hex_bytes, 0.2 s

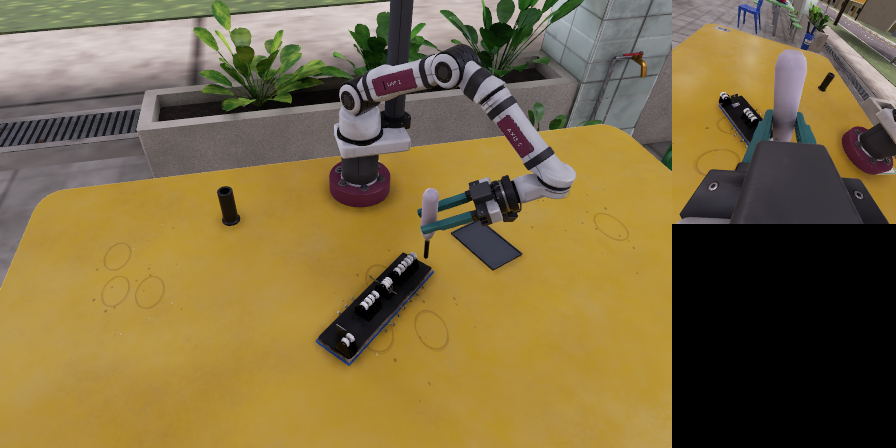R 163 648 708, -91 42 3, -6 -20 98, 30. Camera 860, -2 68 73, 100 2 0

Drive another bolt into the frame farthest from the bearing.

77D8EF7E27CC8E99C5FFC
